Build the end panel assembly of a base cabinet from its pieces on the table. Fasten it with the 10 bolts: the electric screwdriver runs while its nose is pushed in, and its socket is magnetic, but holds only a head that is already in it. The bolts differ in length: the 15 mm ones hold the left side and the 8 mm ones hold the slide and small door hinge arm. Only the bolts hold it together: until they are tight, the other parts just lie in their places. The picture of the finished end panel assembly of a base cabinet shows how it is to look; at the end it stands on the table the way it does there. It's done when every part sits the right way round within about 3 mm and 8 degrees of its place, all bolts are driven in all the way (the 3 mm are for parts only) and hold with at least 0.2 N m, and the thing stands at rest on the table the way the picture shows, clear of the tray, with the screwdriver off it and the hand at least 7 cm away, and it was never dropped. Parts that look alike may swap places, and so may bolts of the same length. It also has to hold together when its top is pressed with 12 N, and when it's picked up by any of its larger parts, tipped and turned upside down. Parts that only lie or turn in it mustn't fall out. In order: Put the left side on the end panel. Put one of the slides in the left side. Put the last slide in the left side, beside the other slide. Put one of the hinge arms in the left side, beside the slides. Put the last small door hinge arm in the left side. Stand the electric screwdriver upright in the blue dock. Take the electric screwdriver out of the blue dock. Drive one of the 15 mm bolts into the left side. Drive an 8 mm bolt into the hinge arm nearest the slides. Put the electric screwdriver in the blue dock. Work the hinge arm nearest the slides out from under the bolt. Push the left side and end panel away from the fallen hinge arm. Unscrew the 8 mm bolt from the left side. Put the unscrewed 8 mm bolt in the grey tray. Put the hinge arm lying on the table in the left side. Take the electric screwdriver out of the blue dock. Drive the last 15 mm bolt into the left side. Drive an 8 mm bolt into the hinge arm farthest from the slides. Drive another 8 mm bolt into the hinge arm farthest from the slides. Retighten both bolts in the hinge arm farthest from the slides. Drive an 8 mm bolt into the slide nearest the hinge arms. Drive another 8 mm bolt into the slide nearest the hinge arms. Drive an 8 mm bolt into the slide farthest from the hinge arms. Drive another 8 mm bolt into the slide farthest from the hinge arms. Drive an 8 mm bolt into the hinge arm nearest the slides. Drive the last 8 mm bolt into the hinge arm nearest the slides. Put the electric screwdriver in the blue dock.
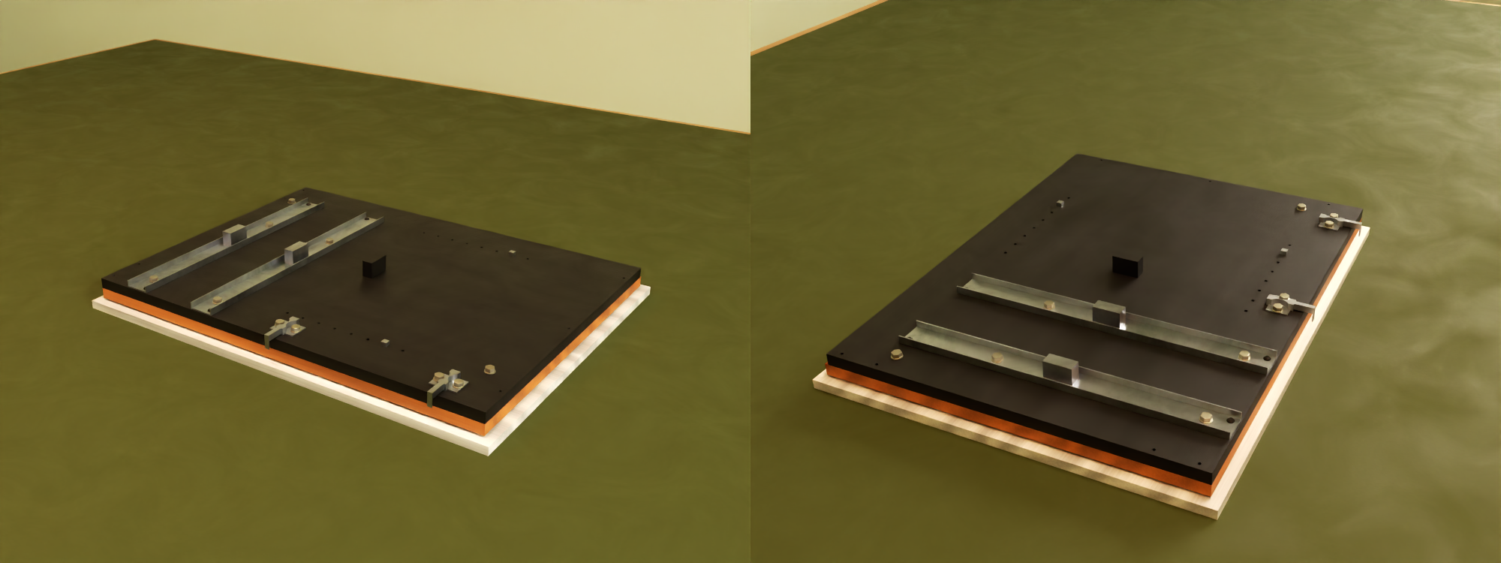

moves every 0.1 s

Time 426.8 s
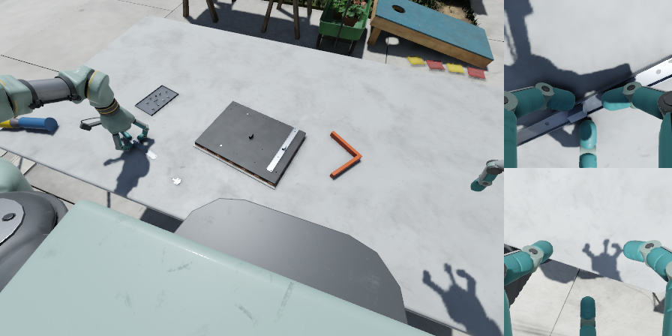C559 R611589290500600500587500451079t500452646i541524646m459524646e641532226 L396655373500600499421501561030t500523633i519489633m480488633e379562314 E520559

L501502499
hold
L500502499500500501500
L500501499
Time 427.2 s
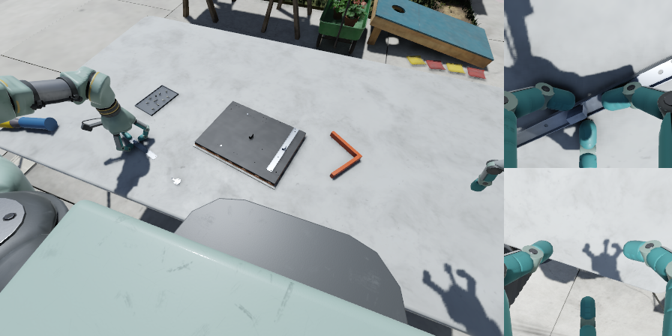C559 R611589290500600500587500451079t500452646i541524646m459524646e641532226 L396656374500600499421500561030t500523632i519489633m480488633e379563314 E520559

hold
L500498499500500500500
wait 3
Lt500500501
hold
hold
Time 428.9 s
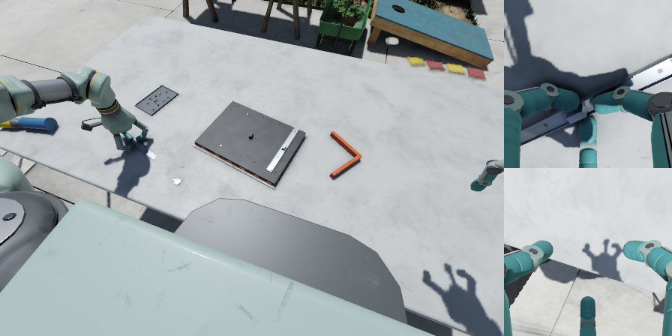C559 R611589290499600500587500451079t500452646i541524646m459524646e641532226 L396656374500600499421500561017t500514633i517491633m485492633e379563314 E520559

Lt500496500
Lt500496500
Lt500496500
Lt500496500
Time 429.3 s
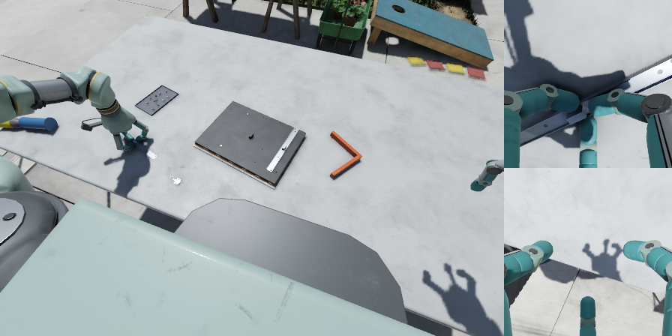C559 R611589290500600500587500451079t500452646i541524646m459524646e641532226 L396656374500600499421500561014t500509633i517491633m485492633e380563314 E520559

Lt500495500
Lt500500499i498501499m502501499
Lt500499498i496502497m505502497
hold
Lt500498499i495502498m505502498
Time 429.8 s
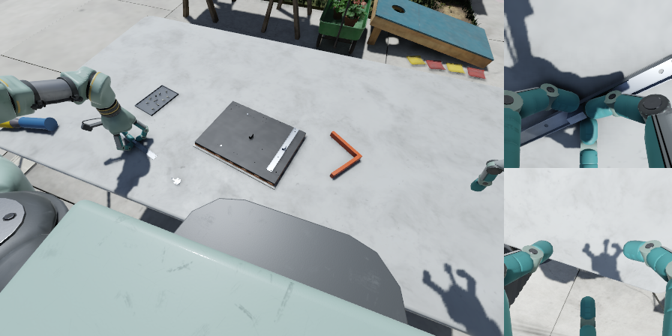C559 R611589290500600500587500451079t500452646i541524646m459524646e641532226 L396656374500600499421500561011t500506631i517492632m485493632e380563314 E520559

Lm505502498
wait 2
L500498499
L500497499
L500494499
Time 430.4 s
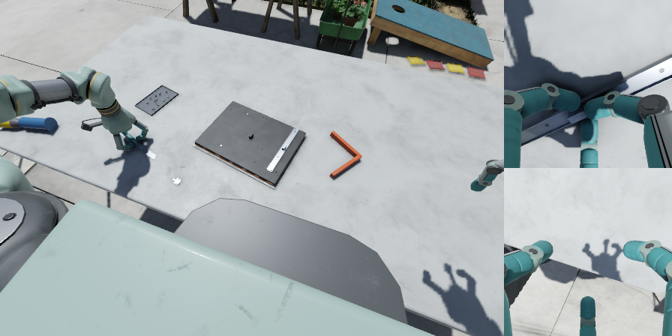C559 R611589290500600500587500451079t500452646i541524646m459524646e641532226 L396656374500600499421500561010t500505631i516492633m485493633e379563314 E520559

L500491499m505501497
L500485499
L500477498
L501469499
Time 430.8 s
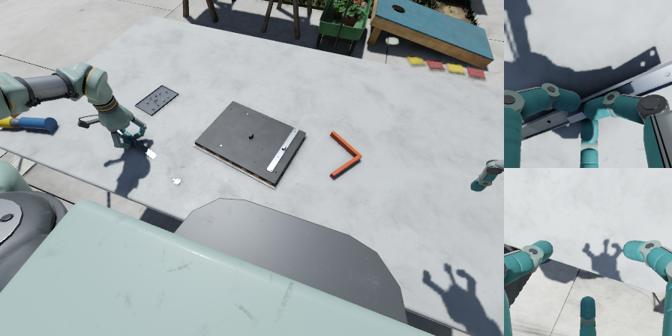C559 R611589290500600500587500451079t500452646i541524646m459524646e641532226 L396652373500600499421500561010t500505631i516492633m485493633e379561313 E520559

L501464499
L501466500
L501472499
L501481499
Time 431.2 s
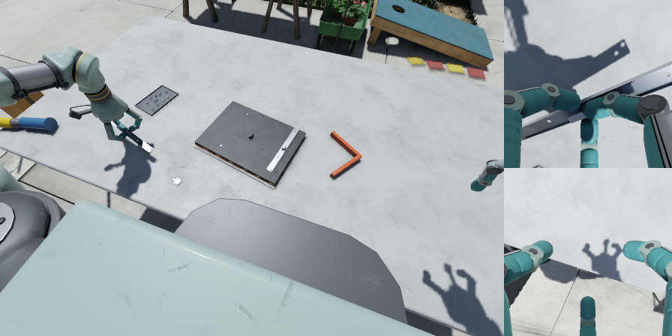C559 R611589290500600500587500451079t500452646i541524646m459524646e641532226 L396642374500600500421500561010t500505631i516492633m485493633e376558311 E520559

hold
L500494499
hold
hold
hold
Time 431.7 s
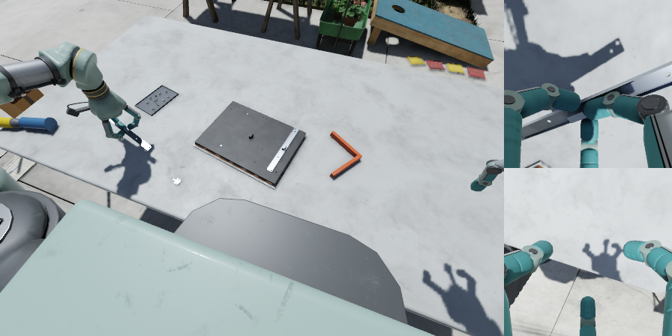C559 R611589290500600500587500451079t500452646i541524646m459524646e642532226 L396641374500600499421500561010t500505631i516492633m485493633e376557311 E520559

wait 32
L502498499500501500500
L506498499500502500500
L512498499500504500500
L521499498499507500500
L531499498499511500500
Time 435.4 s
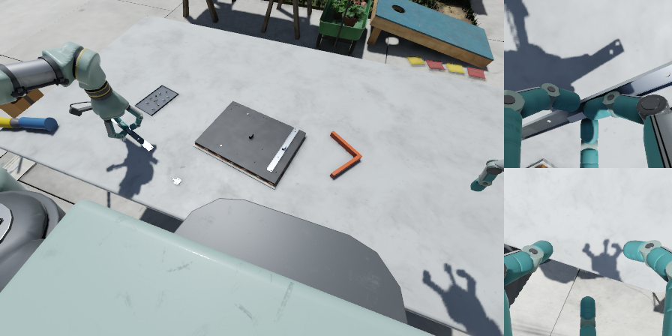C559 R611589290500600500587500451079t500452646i541524646m459524646e642532226 L398641374500600499423500563010t500505631i516492633m485493633e377557311 E520559

L541499498499515501500
L552498498499519501500
L561496498499522501500
L567496498498524500500
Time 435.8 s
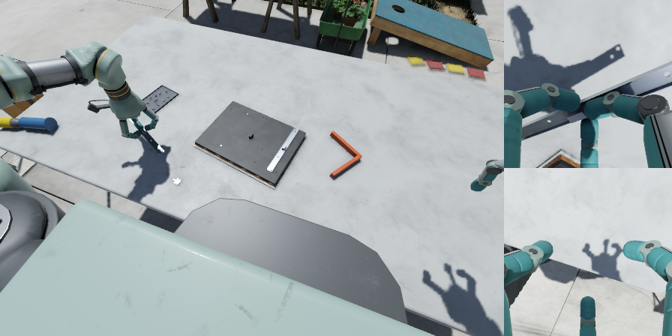C559 R611589290500600500587500451079t500452646i541524646m459524646e642532226 L413641373499600498436501576010t500505631i516492633m485493633e381558316 E520559

L570497497498525500500
L571497497498525500500e534502534
L572497497498525500500
L572496498498525500500
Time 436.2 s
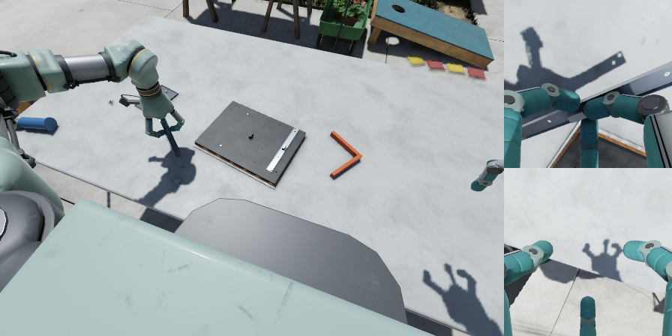C559 R611589290500600499587500451079t500452646i541524646m459524646e641532226 L434640373498600496457502590010t500505631i516492633m485493633e389559325 E520559

L572496498497525500500
L573496498497525500500
L573496498497525499500
L573496498498526499500
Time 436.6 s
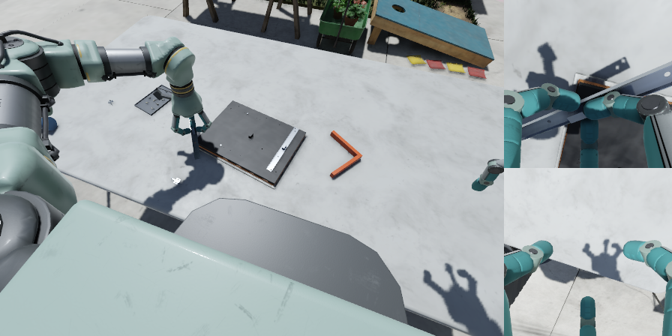C559 R614588285500600500587500451079t500452646i541524646m459524646e644531221 L458638367496600494482505598010t500505631i516492633m485493633e405558330 E520559

L572496498498526499500
L571498497498526499500
L571499497497525499500
L572500497497525499500
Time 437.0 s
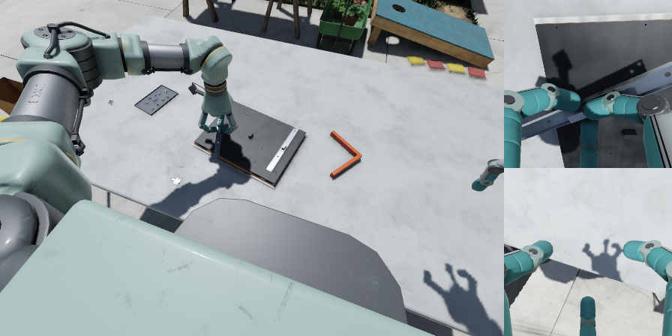C559 R613588285499600500587500451079t500452646i541524646m459524646e644531221 L476638367496600493506507600010t500505631i516492633m485493633e422559338 E520559

L572500498497525499500
L570500497498525498500
L566500497498524498500
L559502497498521498500
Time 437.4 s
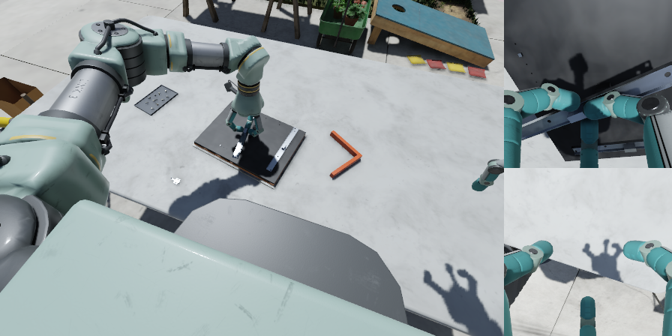C559 R613588285499600500587500451079t500452646i541524646m459524646e644531221 L498638366494599491532511594010t500505631i516492633m485493633e442560343 E520559

L550505498498518499500
L540509498499515499500
L529512499499511499500
L518514500500507499500
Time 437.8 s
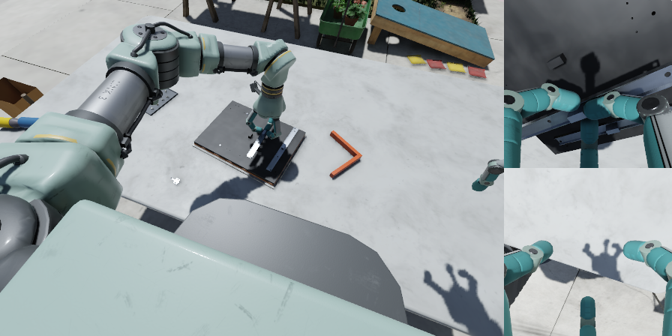C559 R613588285499600500587500451079t500452646i541524646m459524646e643531221 L514641366494599490551512585010t500505631i516492633m485493633e457561343 E520559

L509514500500504499500
L503512500
L501508500
L500505500
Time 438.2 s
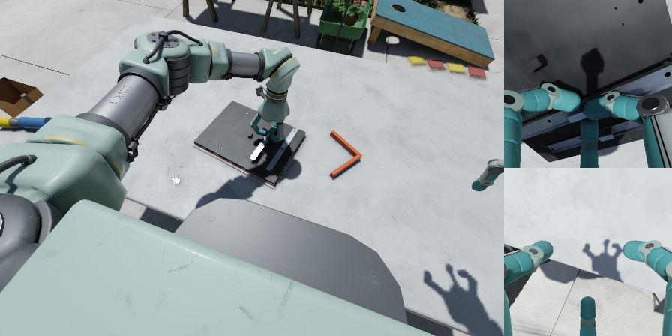C559 R613588285499600500587500451079t500452646i541524646m459524646e643531221 L517645366494599490554512584010t500505631i516492633m485493633e460564342 E520559

hold
hold
hold
hold
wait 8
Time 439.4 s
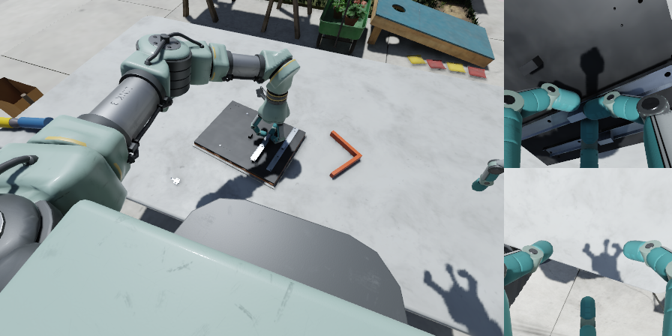C559 R613588285499600500587500451079t500452646i541524646m459524646e643531221 L517646366494599490554512584010t500505631i516492633m485493633e460565342 E520559

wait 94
L498499499
L499501499500500501500
L499503499
L499505499
L499506499
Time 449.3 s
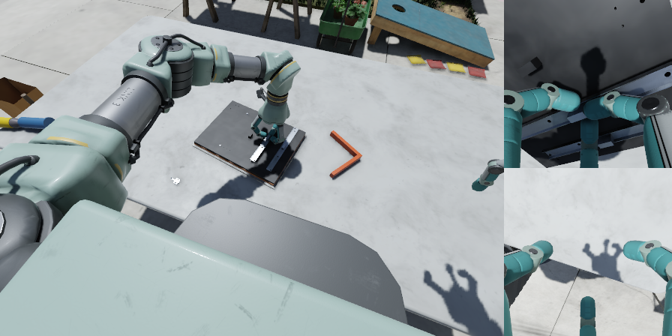C559 R613588285499600500587500451079t500452646i541524646m459524646e643531221 L517647366493599490553512584010t500505631i516492633m485493633e461565342 E520559

L499505499
L499504499
L498503499
hold
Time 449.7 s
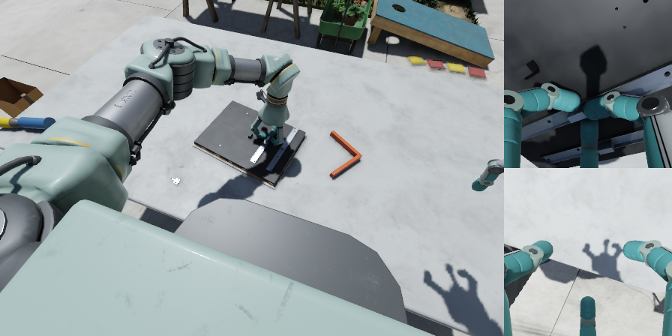C559 R613588285499600500587500451079t500452646i541524646m459524646e643531221 L517649366493599490553512584010t500505631i516492633m485493633e462567342 E520559

hold
L499500499
hold
hold
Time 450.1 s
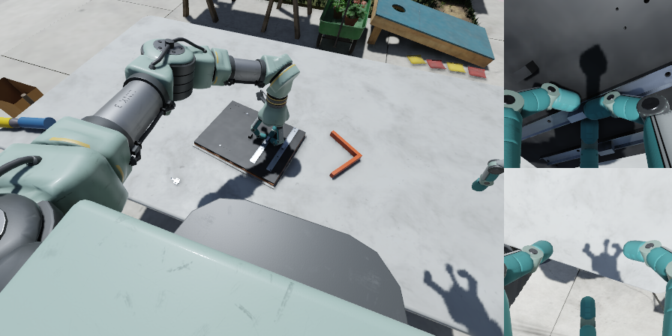C559 R613588285499600500587500451079t500452646i541524646m459524646e643531221 L517649366493599490553512584010t500505631i517492633m485493632e462567342 E520559

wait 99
Li497500499m503500499
Li499500500m501500500
Lt500502500i501499500m499499500
Lt500503500i503498500m497498500
Lt500505500i504498500m496498500
Lt500514502i508495500m493495500
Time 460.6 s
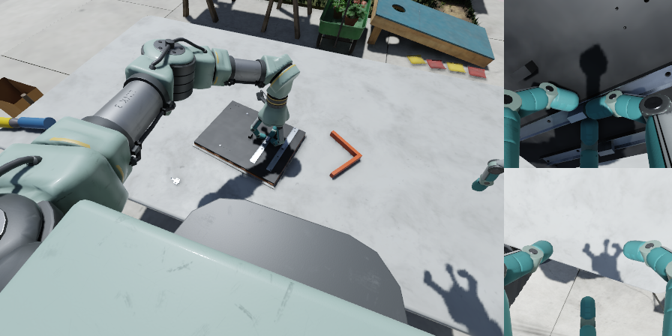C559 R613588285499600500587500451079t500452646i541524646m459524646e643531221 L517649366493599490553512584014t500507631i518491633m483492632e462567342 E520559

Lt500519501i507495500m493495500
Lt500519502i505496500m496496500
Lt500516502i500499500m500499500
Lt500511503i496501500
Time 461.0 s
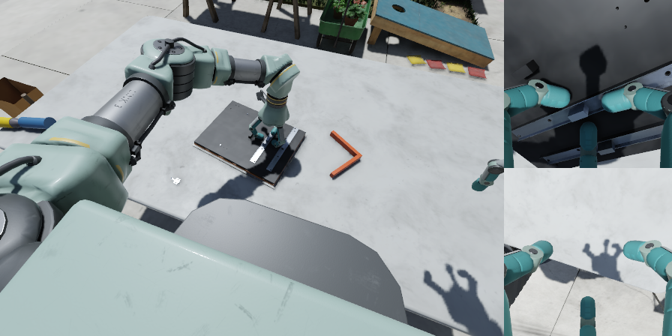C559 R613588285499600500587500451079t500452646i541524646m459524646e644531221 L517649366493599490553512584036t500525630i525487633m478488632e462567342 E520559

L499499500i495502500m502501500
L499497500t500505504
L499493500499501501500t500517507i511493507m488493507
L500487501t500524511i513492508m487492508
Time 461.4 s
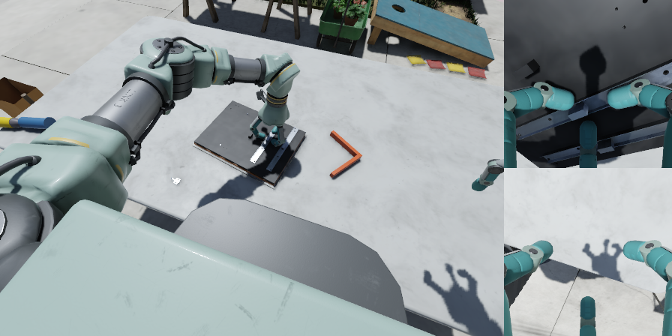C559 R613588285499600500587500451079t500452646i541524646m459524646e644531221 L517648366493599490553512584035t500529632i520488633m479488633e462566342 E520559

L500478502t500516506i508495501m492495501
L501470503t500516507i509495507m491495507
L501468503t500512506i511494508m490494508
L501469503t500502506
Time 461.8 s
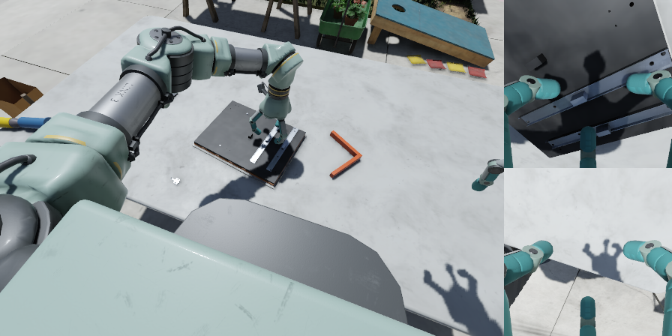C559 R613588285499600500587500451079t500452646i541524646m459524646e643531221 L518641367492599489554513583074t500552643i536479643m464479643e462562342 E520559

L500477501t500496504
Lm498499501
hold
hold
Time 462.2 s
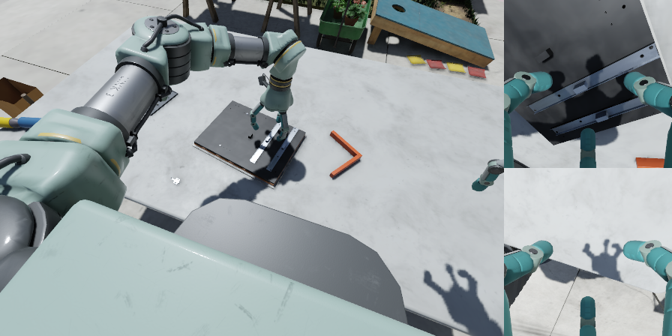C559 R613588285499600500587500451079t500452646i541524646m459524646e643531221 L518636368492599489554513583080t500549647i542476647m459476647e462558343 E520559

hold
hold
L499498499
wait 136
Lt500498500i498501500m502501500
L495499498500503499500t500495499i493504499m507504499
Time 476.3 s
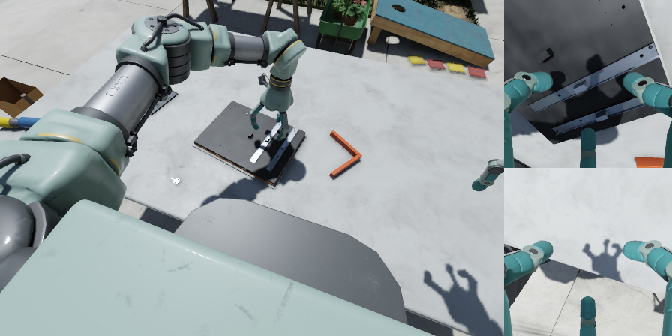C559 R613588285499600500587500451079t500452646i541524646m459524646e643531221 L518635368492599489554513583080t500548647i542476647m459476647e462558343 E520559

L491499496500506499500t500487498i484509497m517510497
L483499492500514498500t500477495i472516491m528516491
L474499488500522497500t500475493i471517489m528516488
L464499483499531496500t500506499i509495500m490494500
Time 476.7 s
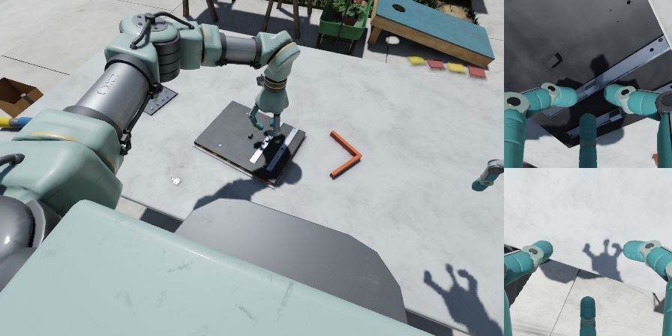C559 R613588285499600500587500451079t500452646i541524646m459524646e643531221 L515636366493599490563512577028t500527642i518490640m483490640e457557343 E520559

L454499478499539495500t500513500i514492498m485491499
L448499474499546495500t500516501i520488503m480488504
L445499472499550494500t500504498i507496498m493496498
L443499471499551495500t500499498i501499499m499500499
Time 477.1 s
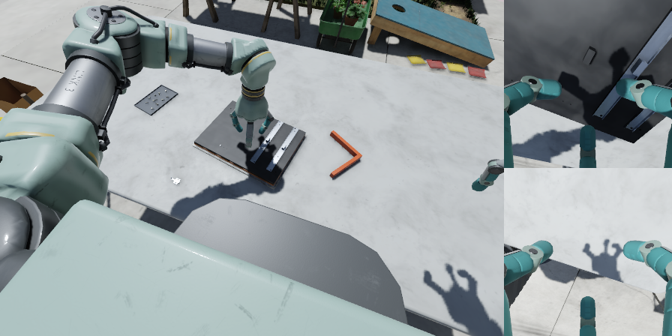C559 R613588285499600500587500451079t500452646i541524646m459524646e644531221 L499636359494600493593508536060t500539642i533481641m467481641e441554343 E520559

L441498472499552495500t500497496i499501496m501501496
L441498472499552495500t500497498i498501499m502501499
L441498473499552495500t500492497i491505498m509505498
L442499472499552496500t500484493i481511492m519511492
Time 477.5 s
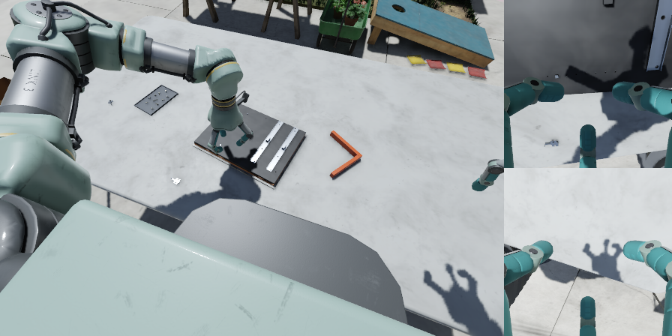C559 R613588285499600500587500451079t500452646i541524646m459524646e644531221 L483635352496600495599503489053t500535639i530483639m470483639e422551339 E520559

L442499471500552496500t500481491i477514488m523514488
L442499471500553497500t500481489i477514484m523514484
L442499471500553497500t500509501i510494500m490494500
L442499470501553497500t500513502
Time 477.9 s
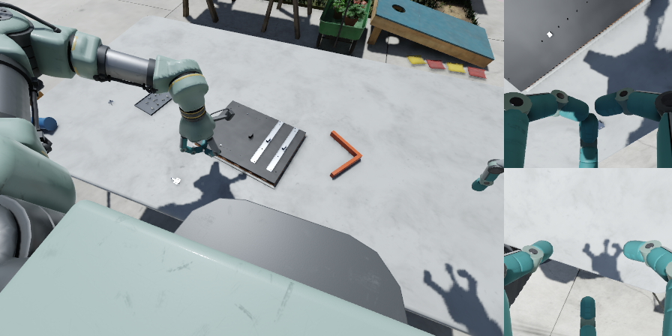C559 R613588285499600500587500451079t500452646i541524646m459524646e644531221 L464635343498600497575500434016t500521631i512493628m488493629e405548331 E520559

L443500470501552497500t500512504i517490506m483489506
L445502471501550498500t500505501i509495502m491495502e447505456
Re500498503 L447506474501548498500
L454511478501542499500t500501500e460513459
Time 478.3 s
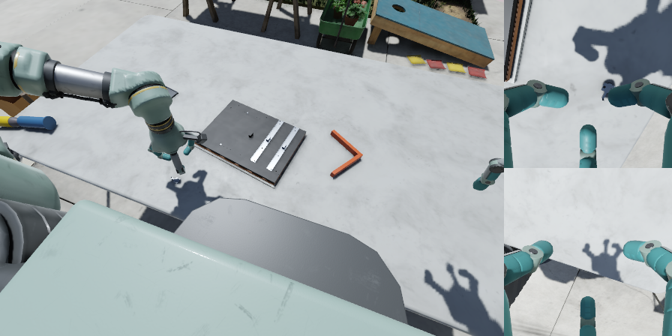C559 R614587285499600500587500451079t500452646i541524646m459524646e644531221 L448636335500600499532499405043t500530634i525486632m474486632e389547318 E520559

Re500496502 L462516482501535499500t500500499
L473522487501525500500e481518478
Re500497502 L483524492500516500500
L491522495e498514497
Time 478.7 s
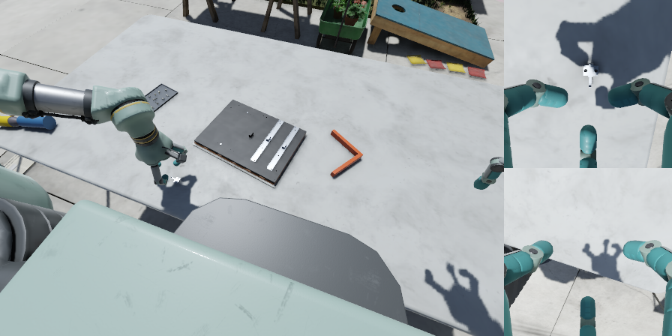C559 R614586285500600500587500451079t500452646i541524646m459524646e644530222 L440641332500600500507500400043t500530633i526485632m474485633e381550309 E520559

Re501496502 L496517498
L498511498e502508501
hold
hold
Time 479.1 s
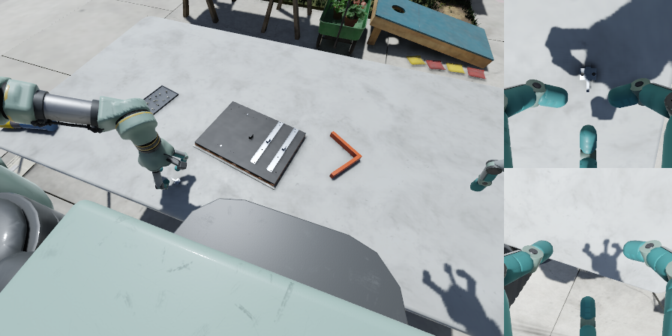C559 R611589290499600500587500451079t500452646i541524646m459524646e641532226 L436648336500600499503499400043t500530633i526485632m474485633e379555315 E520559

hold
L500499499
hold
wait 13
Lt500496500i496502500m504502500
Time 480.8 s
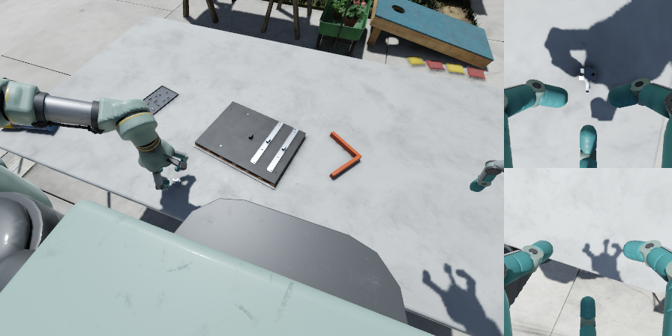C559 R611589290499600500587500451079t500452646i541524646m459524646e641532226 L436649336500600500503500400043t500530633i526485632m474485633e379555315 E520559

Lt500494498i493504497m507504497
L500500499t500488495i486508492m515508492
L501501500t500483491i479512485m521512485
L501503500t500483491i480512485m521512485
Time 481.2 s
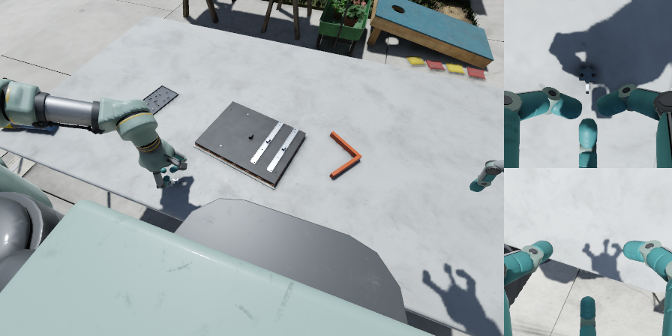C559 R611589290499600500587500451079t500452646i541524646m459524646e641532226 L437649336500600500503499400008t500515626i510495623m491495623e379556315 E520559

L501504500500501500500t500486493i485509490m515509490
L500504499t500491498i490505498m510505497
L500504499t500491498i489505497m511505496
L500504499t500488495i485507492m515507491
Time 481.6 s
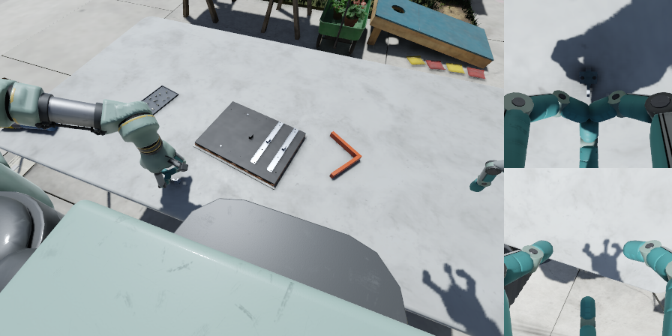C559 R611589290499600500587500451079t500452646i541524646m459524646e641532226 L437651336500600499503499400000t500509626i507497625m493497625e380556316 E520559

L501505499t500487494i484509488m517508487
L501506499t500489495i486508489m515508489
L501506499t500506505i505497505m495496505
L501506499i505497505
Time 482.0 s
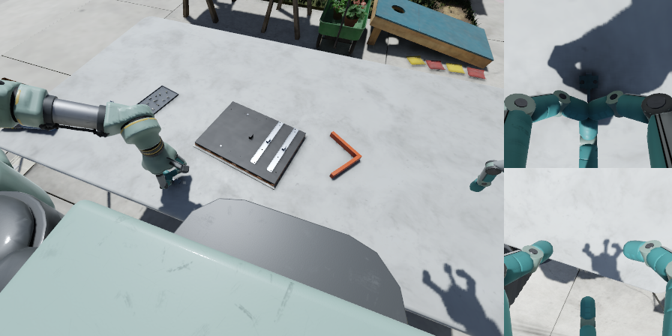C559 R611589290499600500587500451079t500452646i541524646m459524646e641532226 L437653336500600499502499400000t500509630i507496629m493497629e380557316 E520559

hold
L500503499
hold
hold
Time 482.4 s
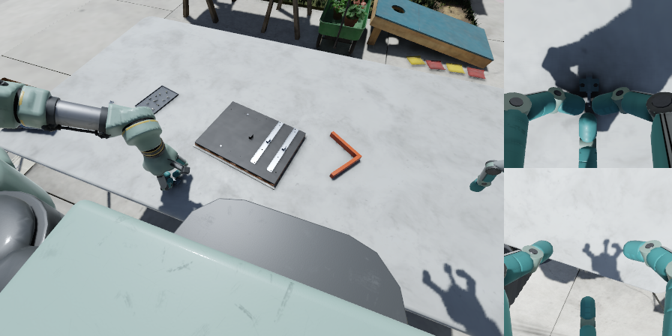C559 R611589290499600500587500451079t500452646i541524646m459524646e641532226 L437654336500600499502499400009t500513632i511494633m489493632e381557317 E520559

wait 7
L500500500
L500502500
L500503500
L499504499
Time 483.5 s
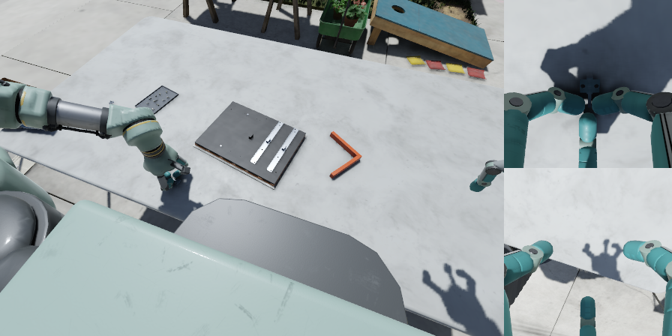C559 R611589290499600500587500451079t500452646i541524646m459524646e641532226 L437655337500600499502499400009t500513632i511494633m489493632e381558317 E520559

L499504499
L499503499
L499503499
L499503499
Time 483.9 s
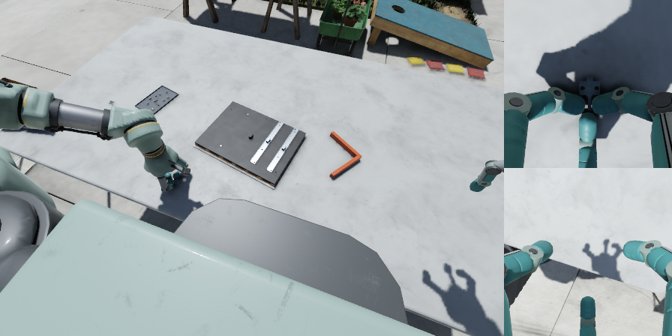C559 R611589290499600500587500451079t500452646i541524646m459524646e641532226 L437656337500600499502499400009t500513632i511494633m489493632e381558317 E520559

L500503499
L500502499
L500499499
Li501499501
Lt500500501m500500501
hold
Li502499501
